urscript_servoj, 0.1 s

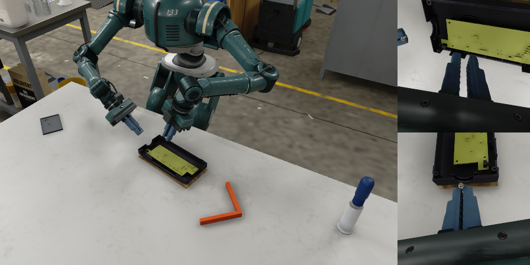R joints 59 12 -70 79 -93 53 -39, 482 135 71, 0 77 -64, 100 0 0, 2. L joints 55 61 -51 101 -94 80 13, 490 276 117, 20 -33 -92, 37 90 -25, 10. Torso joints 327. Base. Camera 1178 812 854, -66 -39 -64, -51 86 0
servoj([1.0274, 0.2100, -1.2258, 1.3759, -1.6260, 0.9191, -0.6803]) # right
rq_move(251) # right
servoj([0.9652, 1.0657, -0.8938, 1.7704, -1.6483, 1.3922, 0.2340]) # left
rq_move(232) # left
set_torso([0.327])
set_base([0.000, 0.000, 0.0000])

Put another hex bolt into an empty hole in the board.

servoj([1.0269, 0.2095, -1.2258, 1.3743, -1.6262, 0.9175, -0.6787]) # right
rq_move(254) # right
servoj([0.9594, 1.0333, -0.8724, 1.7418, -1.5810, 1.4069, 0.6066]) # left
